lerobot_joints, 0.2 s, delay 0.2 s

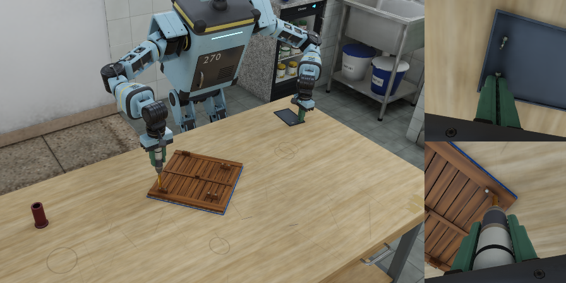R joints 81 71 -61 81 -99 89 7, 483 -543 175, 1 1 -100, 2 -100 -1, 31. L joints 55 64 -65 115 -121 77 -46, 366 328 15, 0 0 -100, -100 10 0, 2. Torso joints 461. Base. Camera 1628 -1096 1143, -67 47 -57, 56 83 3
{"right_j1.pos": 81.2, "right_j2.pos": 70.6, "right_j3.pos": -61.4, "right_j4.pos": 80.8, "right_j5.pos": -99.3, "right_j6.pos": 89.5, "right_j7.pos": 7.1, "right_grip.pos": 28, "left_j1.pos": 55.3, "left_j2.pos": 63.7, "left_j3.pos": -65.2, "left_j4.pos": 115.1, "left_j5.pos": -120.9, "left_j6.pos": 76.7, "left_j7.pos": -45.9, "left_grip.pos": 2, "t1.pos": 461.0, "forward.pos": 0.0, "left.pos": 0.0, "turn_left.pos": 0.0}

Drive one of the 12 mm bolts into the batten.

{"right_j1.pos": 81.6, "right_j2.pos": 70.7, "right_j3.pos": -61.2, "right_j4.pos": 81.1, "right_j5.pos": -99.2, "right_j6.pos": 90.1, "right_j7.pos": 7.3, "right_grip.pos": 1, "left_j1.pos": 55.3, "left_j2.pos": 63.7, "left_j3.pos": -65.3, "left_j4.pos": 115.0, "left_j5.pos": -120.9, "left_j6.pos": 76.7, "left_j7.pos": -46.0, "left_grip.pos": 0, "t1.pos": 461.0, "forward.pos": 0.1, "left.pos": -0.1, "turn_left.pos": 0.0}
